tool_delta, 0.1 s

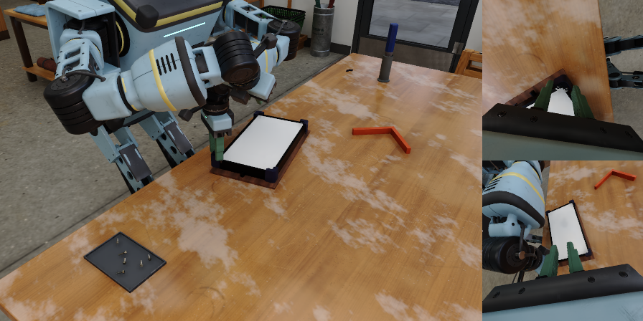R 30 396 875, 19 69 70, 89 18 -42, 18. L -67 585 940, -1 100 -1, -36 0 93, 36. Base. Camera 645, 0 55 84, 100 0 0

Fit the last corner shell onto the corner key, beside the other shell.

R500500500 L494501507500500500498
